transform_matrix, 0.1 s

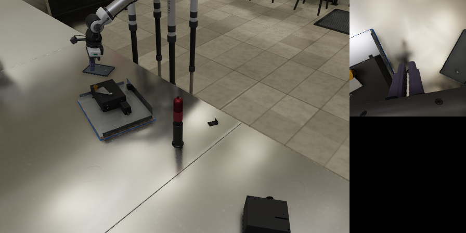R 747 126 124, 11 -20 -97, -57 -81 10, 6. Base. Camera 1554 1144 856, -64 -43 -64, -56 83 0
matrix: 0.812 -0.572 0.114 0.747 -0.544 -0.814 -0.204 0.126 0.209 0.104 -0.972 0.124; gripper: 0.006
base: 0.000 0.000 0.000

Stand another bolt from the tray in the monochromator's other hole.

matrix: 0.859 -0.512 0.006 0.786 -0.511 -0.858 -0.059 0.148 0.036 0.048 -0.998 0.115; gripper: 0.000
